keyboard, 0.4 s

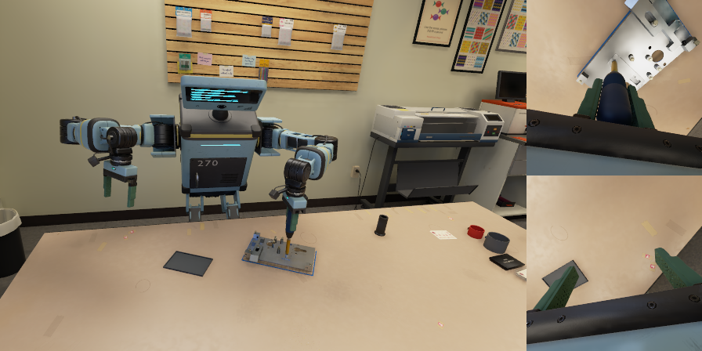R -453 500 928, -9 98 -15, -86 0 50, 110. L 141 569 944, 0 100 -1, -27 1 96, 34. Base. Camera 731, 3 38 92, 100 -7 0

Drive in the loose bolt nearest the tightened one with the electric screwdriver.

L> f1 x34
